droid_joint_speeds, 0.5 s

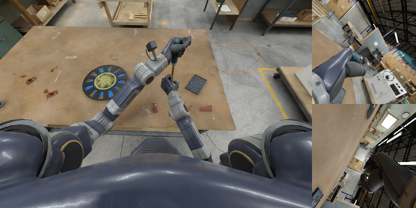R joints -11 -11 -17 114 -43 -29 -43, 495 -98 867, 85 -48 -22, 49 87 1, 7, tips 18 31 106, 18 62 107, 7 44 74, -10 40 66, -21 39 60. L joints 9 33 -50 101 24 -24 91, 504 -151 1071, 6 -100 5, -99 -7 -10, 0, tips 35 -65 102, 20 -40 66, 5 -39 66, -9 -33 63, -22 -32 59. Torso joints 510. Base. Head 0 64. Camera 96 0 1350, 44 0 -90, 0 -100 0

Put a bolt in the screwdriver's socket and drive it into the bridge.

[0.12, 0.20, 0.47, 0.21, 1.35, -0.65, -0.68, 1.00, 0.002, 0.028, -0.013, 0.005, -0.026, -0.013, -0.001, 0.000, -0.008, 0.000, 0.000, -0.008, 0.002, -0.001, -0.006, 0.49, 0.04, -0.18, 0.05, 0.43, 0.02, -0.28, 1.00, -0.002, 0.002, -0.001, 0.000, 0.000, 0.000, 0.000, 0.000, 0.000, 0.000, 0.000, 0.000, 0.000, 0.000, 0.000, 0.000, 0.000, 0.000, 0.000, 0.00, 0.00]
